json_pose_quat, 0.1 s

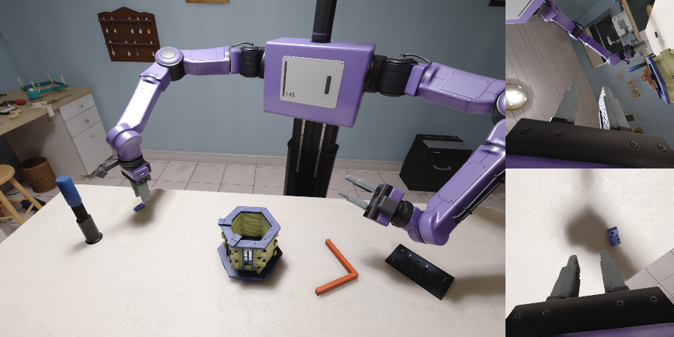R 546 -414 87, 0 1 -100, -23 -97 -1, 33. L 389 198 235, 1 -97 26, 67 -19 -72, 33. Base. Camera 942 199 620, -74 -37 -56, -45 89 1
{"right": {"position": [0.546, -0.414, 0.087], "rotation": [0.003, -0.993, 0.115, 0.001], "gripper": 0.033}, "left": {"position": [0.389, 0.198, 0.235], "rotation": [0.286, 0.216, 0.569, -0.740], "gripper": 0.033}, "base": [0.000, 0.000, 0.000]}

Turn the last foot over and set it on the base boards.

{"right": {"position": [0.551, -0.451, 0.060], "rotation": [0.000, -0.998, 0.067, -0.002]}}
